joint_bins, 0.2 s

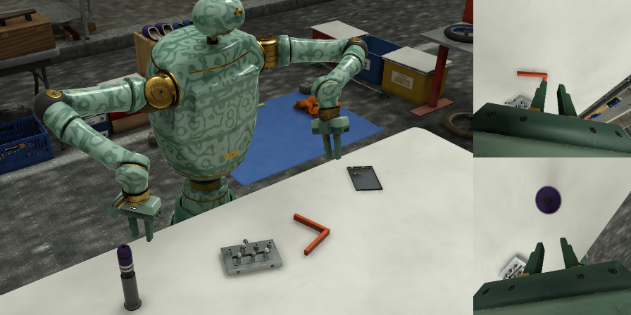R joints 36 105 -44 118 119 -83 -74, 328 -489 193, 0 0 -100, -90 -44 -1, 32. L joints 99 51 -97 128 91 -83 23, 461 158 214, 37 -17 -91, 92 17 34, 21. Torso joints 314. Base. Camera 1303 -1056 1132, -62 58 -54, 69 72 -1

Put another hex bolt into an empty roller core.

128 128 128 128 128 128 128 74 130 141 123 133 131 118 185 50 128 128 128 128
